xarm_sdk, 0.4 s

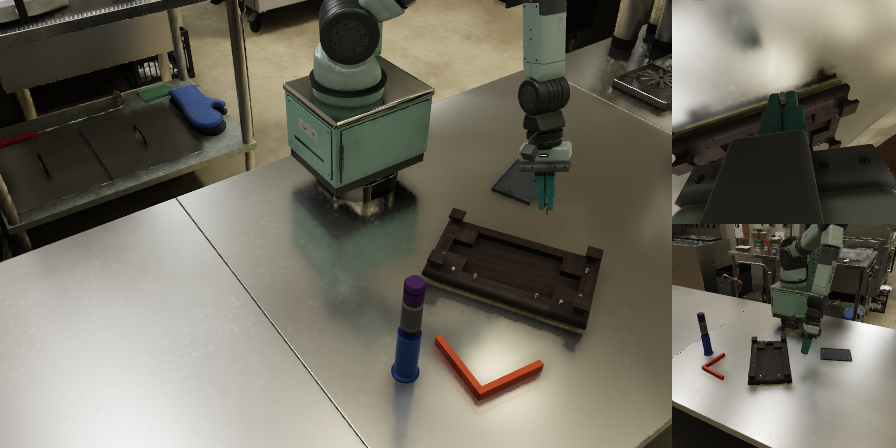R 379 206 81, 36 -8 -93, 80 54 27, 6. Camera 972 -709 882, -63 42 -65, 56 83 0
arm.set_servo_cartesian([379.3, 206.4, 80.6, 164.0, 15.2, 120.1])
arm.set_gripper_position(54)

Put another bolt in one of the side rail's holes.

arm.set_servo_cartesian([429.5, 182.5, 84.9, 166.5, -1.6, 100.1])
arm.set_gripper_position(0)
